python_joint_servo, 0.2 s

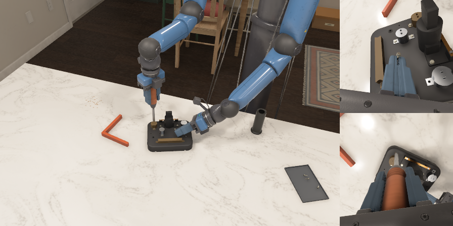R joints -18 21 75 0 -96 -69, 540 -62 929, 0 0 -100, -100 5 0, 32. L joints -8 -2 62 80 -25 56, 509 61 810, 68 -51 -52, -73 -54 -42, 2. Torso joints 816. Base. Camera 1082 658 1674, -49 -55 -68, -75 66 0
right.servo_j([-0.320, 0.373, 1.300, 0.002, -1.677, -1.198])
right.gripper.move(0.032)
left.servo_j([-0.143, -0.039, 1.088, 1.394, -0.429, 0.980])
left.gripper.move(0.002)
torso.move(0.816)
base.move(0.000, 0.000, 0.000)

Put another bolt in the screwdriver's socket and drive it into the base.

right.servo_j([-0.319, 0.375, 1.283, 0.004, -1.660, -1.196])
right.gripper.move(0.000)
left.servo_j([-0.140, -0.023, 1.052, 1.426, -0.427, 0.940])
left.gripper.move(0.000)
